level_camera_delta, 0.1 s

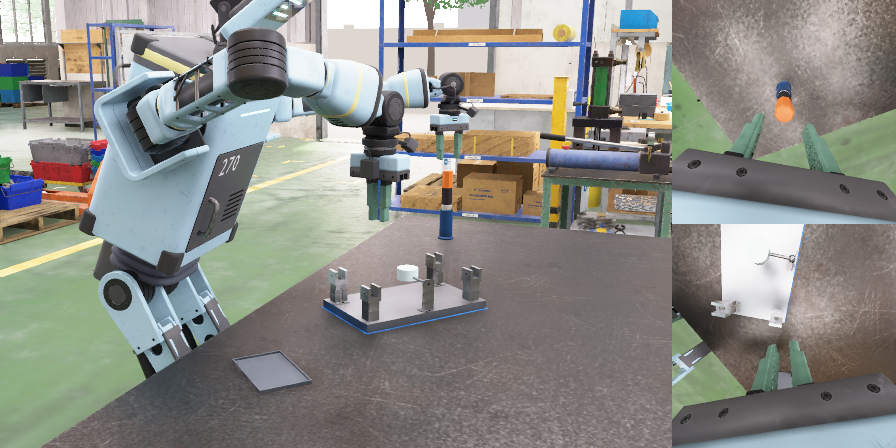R 84 315 1452, 0 100 0, 80 0 -60, 15. L 335 302 2232, 0 100 -1, -86 0 -51, 52. Base. Camera 558, 0 22 97, 100 0 0

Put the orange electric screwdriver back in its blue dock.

done
